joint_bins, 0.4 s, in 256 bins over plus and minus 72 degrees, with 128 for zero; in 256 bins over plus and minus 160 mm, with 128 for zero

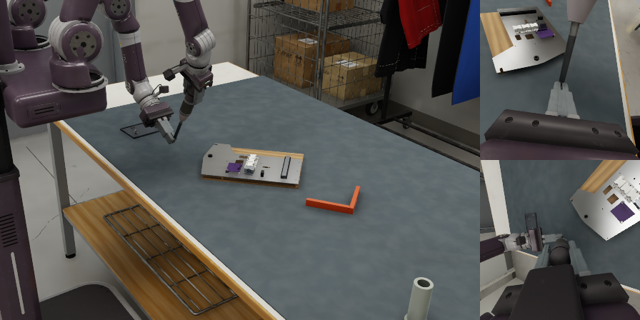R joints 5 17 44 100 76 32 -83, 430 -107 242, 20 49 -85, 19 -87 -46, 36. L joints -3 57 58 58 95 52 8, 410 -4 64, 10 -79 -61, -99 -12 1, 2. Torso joints 816. Base. Camera -430 -1482 845, 54 71 -45, 80 -59 2

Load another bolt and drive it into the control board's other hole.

127 128 129 127 130 128 127 73 128 128 128 128 128 128 128 0 128 128 128 128
